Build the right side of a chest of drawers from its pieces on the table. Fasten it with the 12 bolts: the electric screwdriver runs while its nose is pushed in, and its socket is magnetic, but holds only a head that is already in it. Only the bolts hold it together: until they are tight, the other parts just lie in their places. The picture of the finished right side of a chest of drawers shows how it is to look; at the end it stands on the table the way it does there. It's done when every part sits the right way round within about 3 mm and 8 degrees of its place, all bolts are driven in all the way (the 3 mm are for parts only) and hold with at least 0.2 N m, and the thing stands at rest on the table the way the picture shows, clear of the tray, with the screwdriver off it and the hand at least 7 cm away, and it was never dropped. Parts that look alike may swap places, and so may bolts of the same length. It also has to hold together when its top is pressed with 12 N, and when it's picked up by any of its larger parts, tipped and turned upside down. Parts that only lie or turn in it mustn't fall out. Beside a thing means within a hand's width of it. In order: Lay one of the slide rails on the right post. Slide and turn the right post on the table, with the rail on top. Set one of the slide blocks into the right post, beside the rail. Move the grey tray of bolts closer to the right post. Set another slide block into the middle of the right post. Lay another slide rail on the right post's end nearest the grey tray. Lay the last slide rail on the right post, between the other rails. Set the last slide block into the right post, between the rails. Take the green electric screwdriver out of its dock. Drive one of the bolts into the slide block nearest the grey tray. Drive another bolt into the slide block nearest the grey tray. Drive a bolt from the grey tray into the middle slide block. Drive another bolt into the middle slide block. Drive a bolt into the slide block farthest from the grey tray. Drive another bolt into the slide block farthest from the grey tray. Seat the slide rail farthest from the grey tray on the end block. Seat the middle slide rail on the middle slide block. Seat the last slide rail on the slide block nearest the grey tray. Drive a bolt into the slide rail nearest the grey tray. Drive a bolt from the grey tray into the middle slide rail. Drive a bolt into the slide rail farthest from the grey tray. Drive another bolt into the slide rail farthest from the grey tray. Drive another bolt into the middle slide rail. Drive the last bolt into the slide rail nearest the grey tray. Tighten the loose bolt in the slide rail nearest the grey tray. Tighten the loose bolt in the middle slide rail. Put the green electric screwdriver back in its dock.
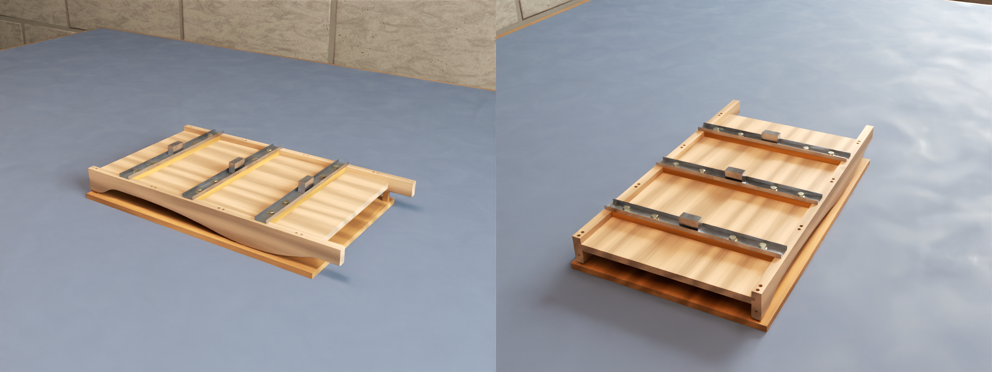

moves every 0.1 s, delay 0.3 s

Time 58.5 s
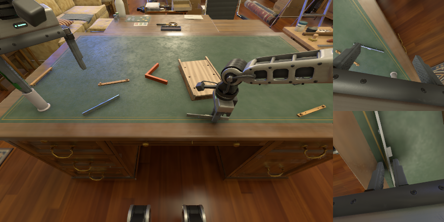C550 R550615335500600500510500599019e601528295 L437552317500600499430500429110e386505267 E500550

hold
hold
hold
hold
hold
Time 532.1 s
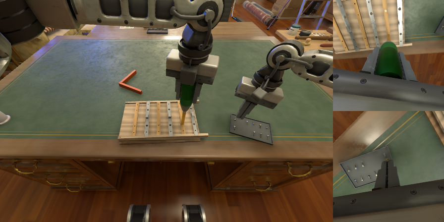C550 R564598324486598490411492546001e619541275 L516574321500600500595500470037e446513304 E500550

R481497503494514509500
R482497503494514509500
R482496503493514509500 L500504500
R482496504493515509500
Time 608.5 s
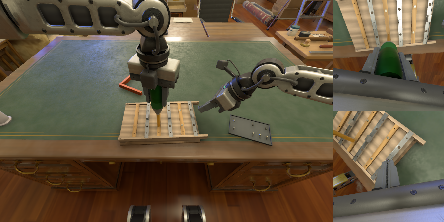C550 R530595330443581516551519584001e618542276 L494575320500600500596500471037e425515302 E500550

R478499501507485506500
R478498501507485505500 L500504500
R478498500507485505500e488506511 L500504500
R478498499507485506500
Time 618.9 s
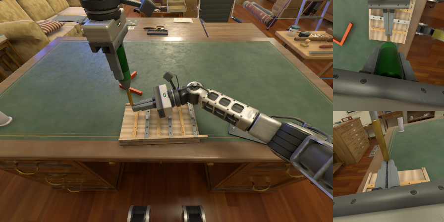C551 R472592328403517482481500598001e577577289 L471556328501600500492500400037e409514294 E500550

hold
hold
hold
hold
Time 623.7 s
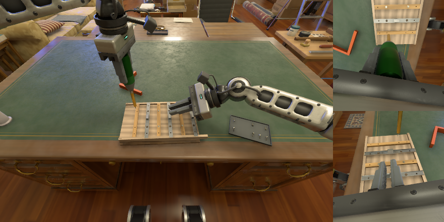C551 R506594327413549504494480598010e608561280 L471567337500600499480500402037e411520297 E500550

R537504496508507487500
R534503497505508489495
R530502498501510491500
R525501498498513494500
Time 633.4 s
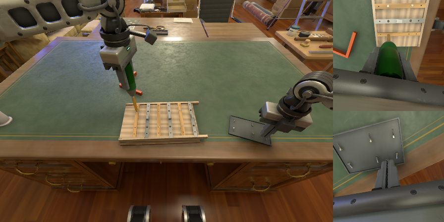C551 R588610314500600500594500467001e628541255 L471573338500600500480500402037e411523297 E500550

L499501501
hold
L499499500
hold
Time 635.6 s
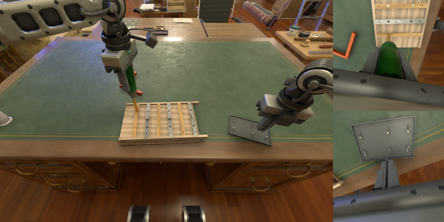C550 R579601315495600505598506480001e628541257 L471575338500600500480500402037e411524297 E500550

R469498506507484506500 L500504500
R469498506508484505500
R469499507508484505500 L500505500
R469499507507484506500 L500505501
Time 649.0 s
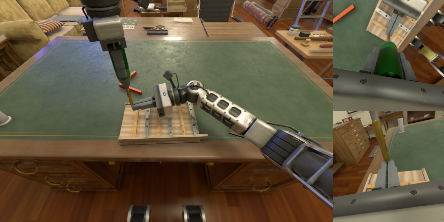C551 R471590328403516481481500598001e574581286 L471555329500600499539499408037e409512294 E500550

L501499500500481501500
L500499501500480500500
L499498501500480500500e500494499
L499498501500481500500
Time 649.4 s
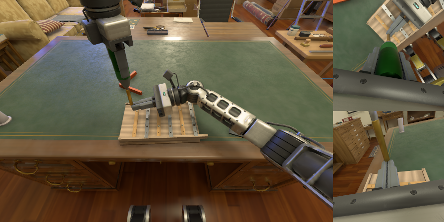C551 R471590328403516481481500598001e574581286 L471555328500600500564500423037e409511293 E500550

L500499500501481501500
L500499499501481501500
L500498500501481501500
L500499500501483500500
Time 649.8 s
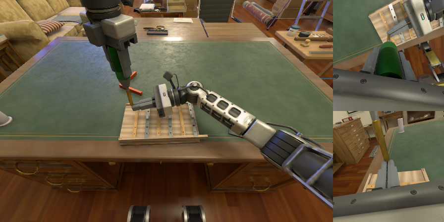C551 R471591328403516481481500598001e574581286 L471556328501600499584499445037e409511293 E500550

L500500500500490500500
L500501500
hold
L500500500501500501500
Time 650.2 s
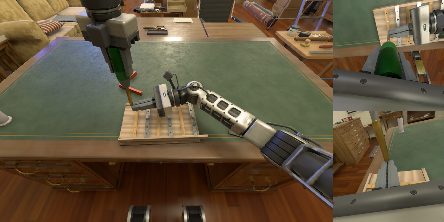C551 R471591328403516481481500598001e574581286 L471556328501600500595499469037e409510293 E500550

hold
hold
hold
hold
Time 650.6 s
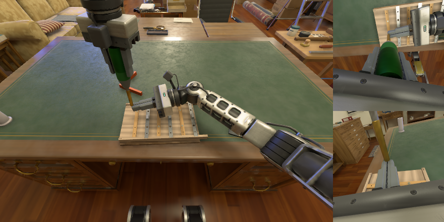C551 R471591328403516481481500598001e574581286 L472556328500600500595500470037e409510293 E500550

hold
hold
hold
hold
R500500500500500500515
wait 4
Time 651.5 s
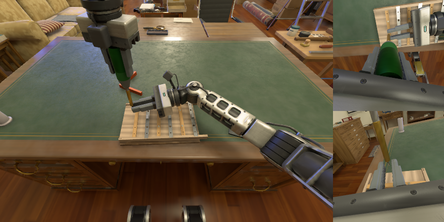C551 R471591328403516481481500598015e574581286 L471557328500600500595500470037e409510293 E500550

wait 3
R502500500
R507499500
R511498501500500499503
R514498502500501498500 L501498499
R516499503501501495495 L501499498
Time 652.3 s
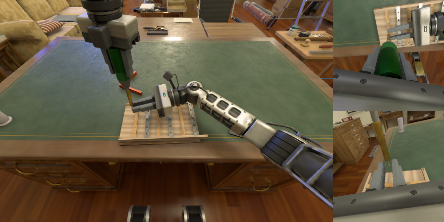C551 R472591328403516481481500598015e574581286 L471557328500600500595500470037e409510293 E500550

R516499502501502491500 L501503496
R514500500501503487500 L501508493
R512500499502504484500 L501514488
R511501499502504482497 L501518485
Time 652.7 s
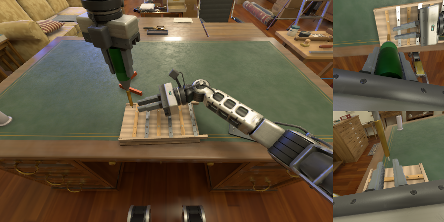C551 R478591329404520483482500598011e579580285 L472557328500600500595500470037e409510293 E500550

R511501500502504482504 L500520484
R510501500502504483514 L500518486
R509502500502503485503 L500513489
R508502500501502488500e505481509 L500506493
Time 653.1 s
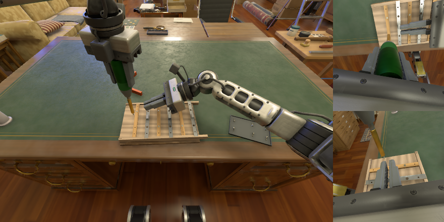C551 R483591329410542489488501599005e587571289 L472563323500600501595500470037e407512293 E500550

R506501500501502492500 Le499498498
R503499500501501495500 L500499500
R501499499
hold
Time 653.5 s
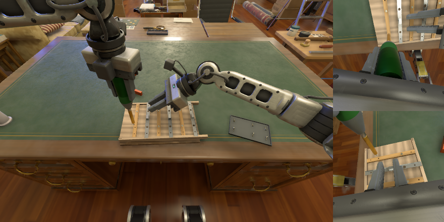C551 R487592329421561494493500600019e591562293 L472569319500600500595500470037e405515292 E500550

hold
hold
hold
hold
hold
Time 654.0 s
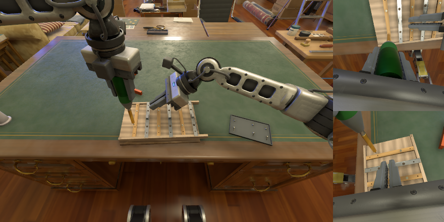C551 R488591329424565496494500600005e591559294 L472568319500600500595500470037e405513292 E500550

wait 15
L500500500
L500502500
L501504500
L501505500
L500504500
L500502500
L500501500
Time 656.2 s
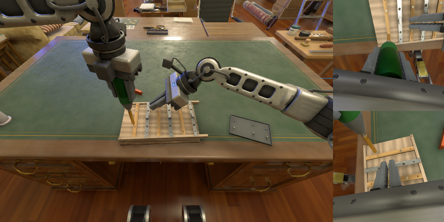C551 R488591329424564496494500600005e591559294 L472569319500600500595500470037e406514292 E500550

L500501500
L500501500
L499500500
hold
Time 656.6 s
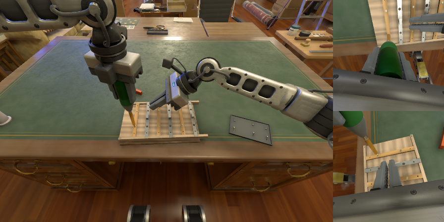C551 R488591329424564496494500600005e591559294 L472571319500600500595500470037e406515292 E500550

L500499499
hold
L502499499
L502499500
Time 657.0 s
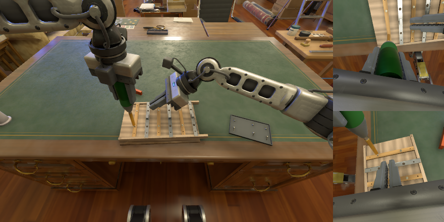C551 R488591329424564496494500600005e591559294 L472572319500600500595500470037e405515292 E500550

L500499501
L498499501
L498499499
L500499498
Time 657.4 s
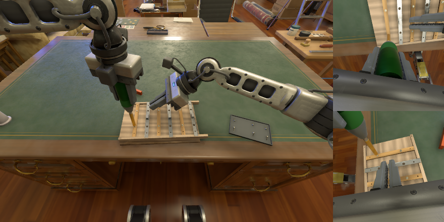C551 R488591329424564496494500600005e591559294 L473572318500600500595500470037e406515292 E500550

hold
L502500501
L502500502
L500501502
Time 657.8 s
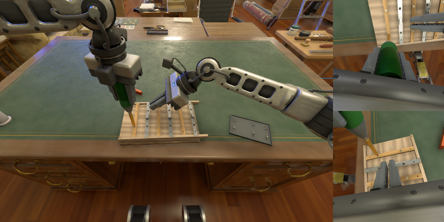C551 R488591329424564496494500600005e591559294 L472572318500600500595500470037e405515292 E500550

L498500501
L499499498
hold
L502498499
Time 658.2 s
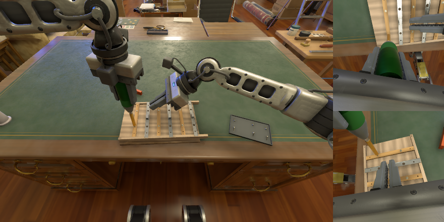C551 R488591329424564496494500600005e591559294 L472572319500600500595500470037e406516292 E500550

L503499500
L501500501
L499500501
L499500500500500499500
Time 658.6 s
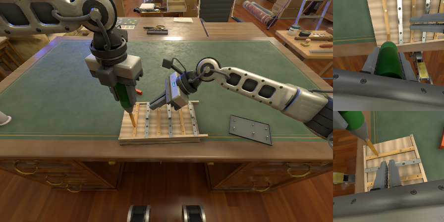C551 R488591329424564496494500600005e591559294 L472573318500600501595500470037e406516292 E500550

L500499500
hold
hold
hold
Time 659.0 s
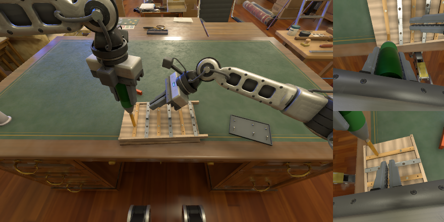C551 R488591329424564496494500600005e591559294 L472573319500600500595500470037e406516292 E500550

hold
R499502500 L500500500
R498504500 L500502500
R495507499 L499503500
R493510499 L499503499
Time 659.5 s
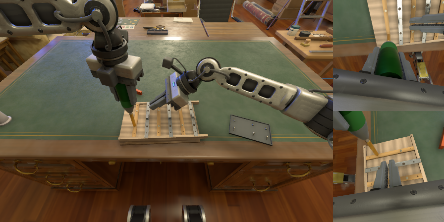C551 R488591329424564496494500600005e591559294 L472573319500600500595500470037e406516292 E500550

R492513500 L499503499
R492515500 L499505500
R492514499 L499506500
R492512499 L499506500
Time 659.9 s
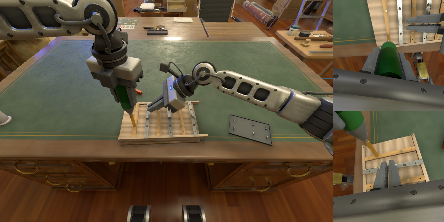C550 R485594329424564496494500600005e589561294 L472574319500600501595500470037e405516292 E500550

R493508500
R495505500 L500504499
hold
R500501500
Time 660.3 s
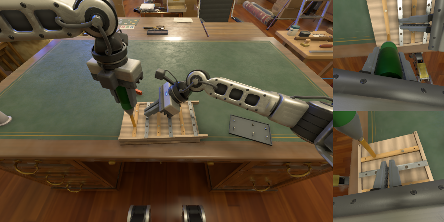C550 R482600329424564496494500600005e586564294 L472575319500600500595500470037e405517292 E500550

hold
L499504500
R500500501
L499505500
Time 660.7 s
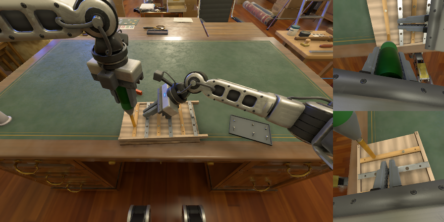C550 R481601329424564496494500600005e585564294 L472575319500600501595500470037e405517293 E500550

hold
L500504500
hold
hold
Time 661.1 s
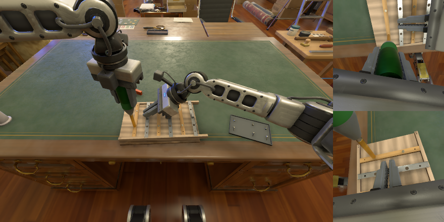C550 R481601329424564496494500600005e585564294 L472575319500600501595500470037e405517292 E500550

L500504500
hold
L500505500
hold
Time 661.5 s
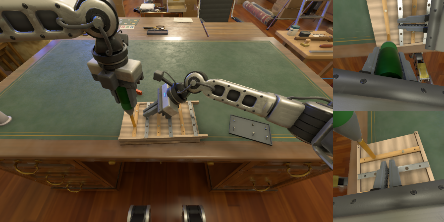C550 R481601329424564496494500600005e585564294 L472575319500600500595500470037e405517293 E500550

hold
hold
hold
L499504500
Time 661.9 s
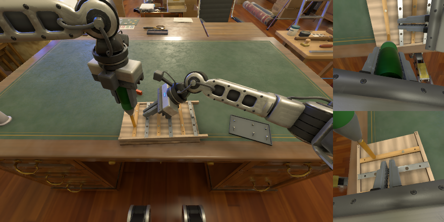C550 R481601329424564496494500600005e585564294 L472575319500600500595500470037e405517293 E500550

hold
L500504500
hold
hold
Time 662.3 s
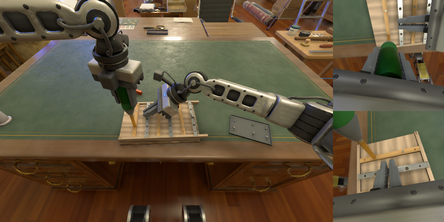C550 R481601329424564496494500600005e585564294 L472576319500600500595500470037e405517293 E500550

hold
hold
hold
L499504500
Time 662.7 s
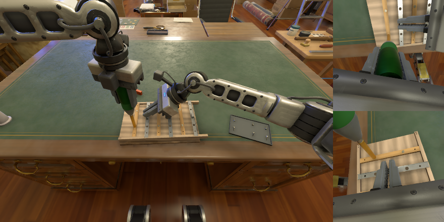C550 R481601329424564496494500600005e585564294 L472576319500600500595500470037e405517293 E500550

hold
L500504500
hold
L500505500
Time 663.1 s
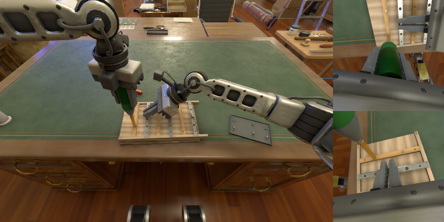C550 R481601329424564496494500600005e585564294 L472576319500600500595500470037e405517293 E500550

hold
hold
L500504499
hold
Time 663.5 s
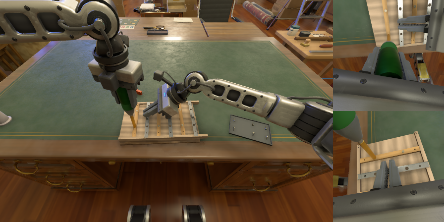C550 R481601329424564496494500600005e585564294 L472576319500600500595500470037e405517293 E500550

hold
hold
hold
hold
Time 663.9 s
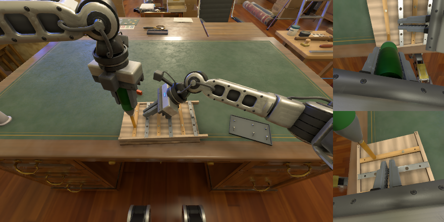C550 R481601329424564496494500600005e585564294 L472576319500600501596500471037e405518293 E500550

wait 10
R500502500 L500503500
R500504500 L499501500
R501506500 L499499499
R501505500 L500499499
L500499499
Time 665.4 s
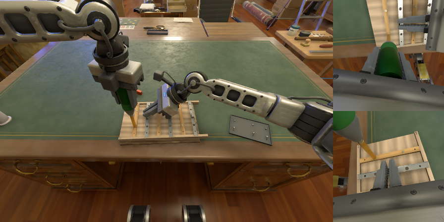C550 R481601329424564496494500600005e585565294 L472576319500600501595500470037e405517293 E500550

L500498500
R500502500 L500496500
L500492500
L501488499
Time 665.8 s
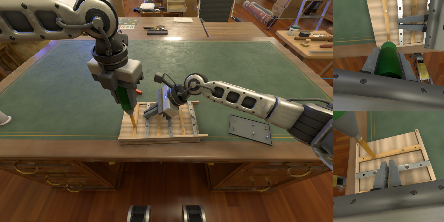C551 R481602329423564496494500600005e585565294 L472575319500600501595500470037e405517292 E500550

L501486499
R501499500 L499481500
R502494499 L496473501
R502487499 L488470502e493485492
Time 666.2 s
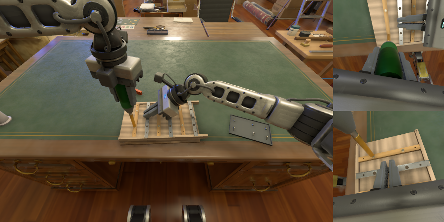C551 R481603329423564496494500600005e585565294 L472573318500600500595500470037e405516292 E500550

R502481500 L478471503
R502480501 L467477504
R503484500 L458485506
R502489500 L452490507
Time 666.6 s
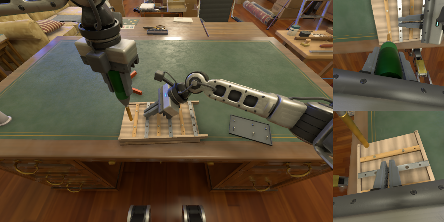C551 R482600329424564496494500600005e586564294 L470563319500600500595500470037e404512290 E500550

R501495500 L448493507
L449495506
L454495506
L465495505
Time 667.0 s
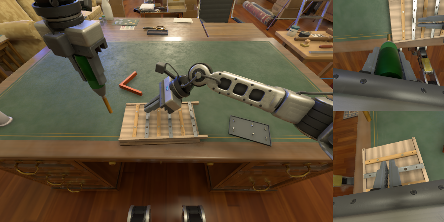C551 R483594329424564496494500600005e587561295 L453556321501600500595500470037e393513281 E500550

L476497503500500500500
L487498502
L495499501
L499499500
